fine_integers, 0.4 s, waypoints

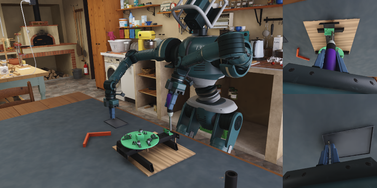R 348 -452 27, 0 0 -100, -2 100 0, 7. L 328 43 211, 34 -12 -93, 35 94 0, 29. Base. Camera 1094 800 584, -60 -75 -28, -77 63 -5
34817,-45182,2736,299,-31378,-17,714,32829,4252,21076,4957,27345,-874,2899,0,0,0

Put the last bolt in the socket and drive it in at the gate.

34817,-45182,1536,-101,-31377,-18,857,32829,4252,20476,4935,27391,-938,0,2,24,0
